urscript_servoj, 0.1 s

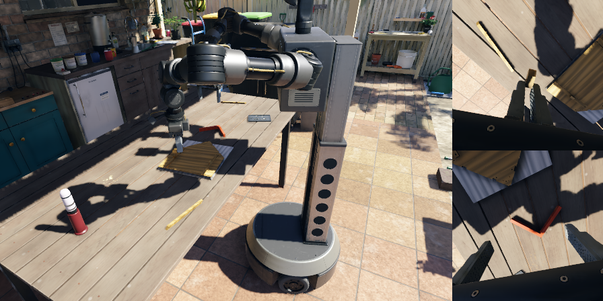R joints 109 27 -117 112 -67 9 -73, 491 -204 237, 0 0 -100, 91 -42 0, 110. L joints 110 43 -119 105 -72 10 -18, 511 339 241, 0 0 -100, 21 -98 0, 10. Torso joints 781. Base. Camera 206 1218 767, 12 -85 -51, -99 -12 -4
servoj([1.9038, 0.4760, -2.0454, 1.9488, -1.1668, 0.1601, -1.2783]) # right
rq_move(0) # right
servoj([1.9151, 0.7574, -2.0710, 1.8335, -1.2586, 0.1745, -0.3228]) # left
rq_move(232) # left
set_torso([0.781])
set_base([0.000, 0.000, 0.0000])

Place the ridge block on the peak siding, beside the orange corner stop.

servoj([1.9063, 0.5026, -2.0493, 1.9658, -1.1704, 0.1547, -1.2732]) # right
servoj([1.9060, 0.7270, -2.0643, 1.8131, -1.2554, 0.1799, -0.3274]) # left
rq_move(255) # left
set_base([0.000, 0.000, 0.0602])
